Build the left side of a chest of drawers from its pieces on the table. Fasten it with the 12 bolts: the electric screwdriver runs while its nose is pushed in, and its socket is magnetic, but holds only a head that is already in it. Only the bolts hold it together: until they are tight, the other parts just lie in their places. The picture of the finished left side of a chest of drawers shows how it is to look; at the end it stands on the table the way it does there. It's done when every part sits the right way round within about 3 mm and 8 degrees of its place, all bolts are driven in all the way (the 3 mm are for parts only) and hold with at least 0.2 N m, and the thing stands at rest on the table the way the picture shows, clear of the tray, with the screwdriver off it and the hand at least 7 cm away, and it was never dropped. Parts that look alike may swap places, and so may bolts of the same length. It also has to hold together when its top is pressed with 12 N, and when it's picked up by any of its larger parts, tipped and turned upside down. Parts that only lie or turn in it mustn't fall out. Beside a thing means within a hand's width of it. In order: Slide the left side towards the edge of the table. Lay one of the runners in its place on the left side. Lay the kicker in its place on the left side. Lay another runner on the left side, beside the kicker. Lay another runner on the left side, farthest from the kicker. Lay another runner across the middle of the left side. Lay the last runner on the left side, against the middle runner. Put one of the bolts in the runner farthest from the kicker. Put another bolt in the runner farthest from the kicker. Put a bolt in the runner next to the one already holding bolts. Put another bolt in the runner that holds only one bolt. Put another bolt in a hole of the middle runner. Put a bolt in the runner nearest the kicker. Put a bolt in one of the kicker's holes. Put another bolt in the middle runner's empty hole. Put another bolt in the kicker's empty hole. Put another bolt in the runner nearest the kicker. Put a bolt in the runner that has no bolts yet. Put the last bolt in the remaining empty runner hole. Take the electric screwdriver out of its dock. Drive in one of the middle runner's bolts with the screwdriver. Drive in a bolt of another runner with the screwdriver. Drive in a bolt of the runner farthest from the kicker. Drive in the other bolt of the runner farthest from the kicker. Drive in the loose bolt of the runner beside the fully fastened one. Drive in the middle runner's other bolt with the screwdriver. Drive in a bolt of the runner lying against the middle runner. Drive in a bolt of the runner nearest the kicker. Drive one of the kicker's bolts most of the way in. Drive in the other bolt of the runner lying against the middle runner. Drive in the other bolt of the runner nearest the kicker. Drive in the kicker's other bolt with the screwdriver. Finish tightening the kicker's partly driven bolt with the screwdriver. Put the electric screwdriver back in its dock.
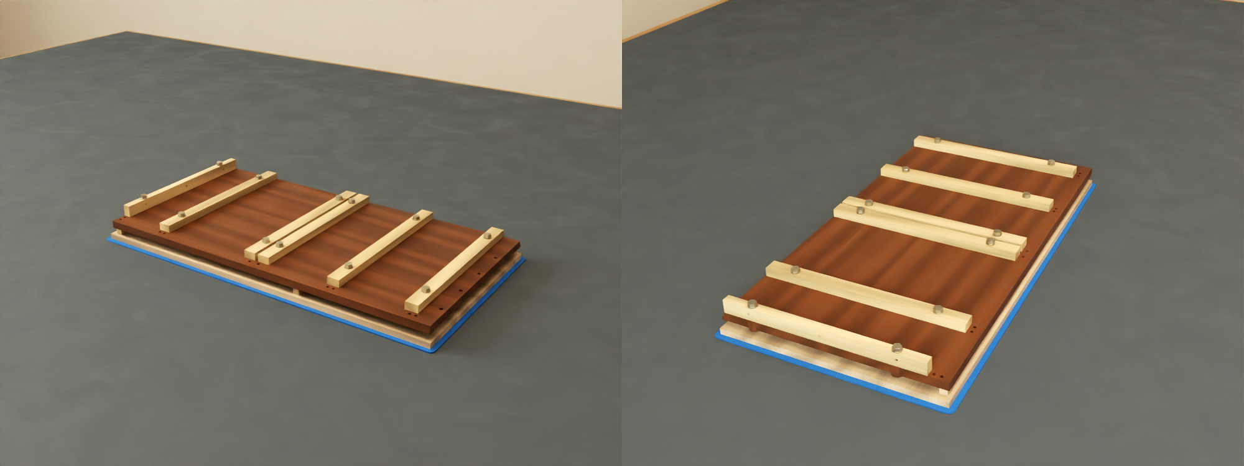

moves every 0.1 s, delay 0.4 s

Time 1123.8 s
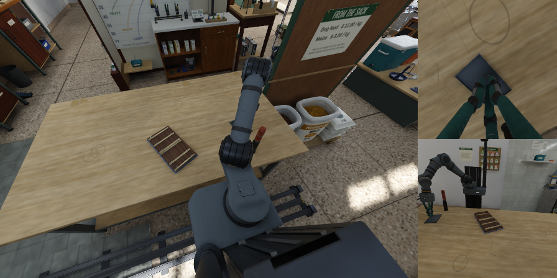C556 R558684412507600504585492552012e540570369

hold
hold
hold
hold
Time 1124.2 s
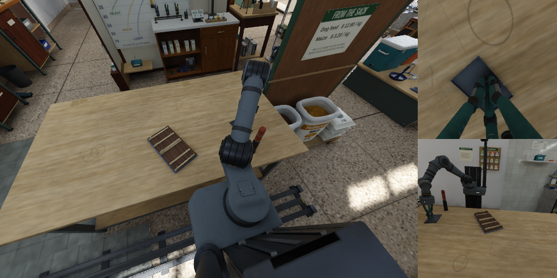C556 R558688413507600505585492553012e541572371

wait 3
R500502500
R500504501
hold
R499501501
R499500500
R499500499
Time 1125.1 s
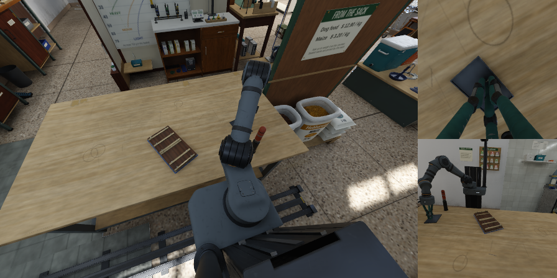C556 R558689413507600505585492553012e541573371

hold
hold
R500501501
R500502501
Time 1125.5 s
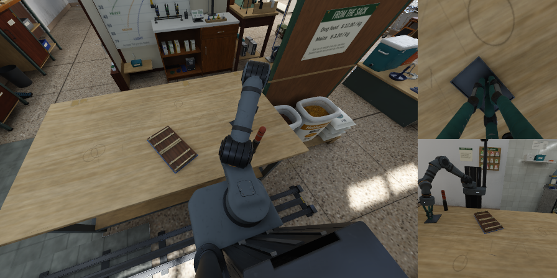C556 R558689413507600505585492553012e541573371

R500503501
R500503501
R500504500
R500500500
hold
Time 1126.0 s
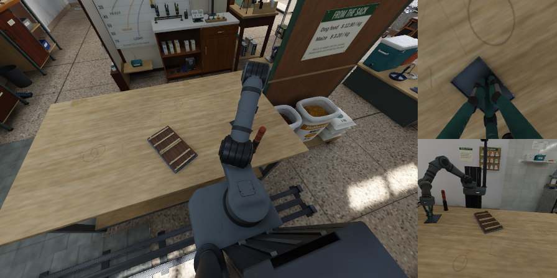C556 R558690413507600505585492553012e541573371

hold
hold
hold
hold
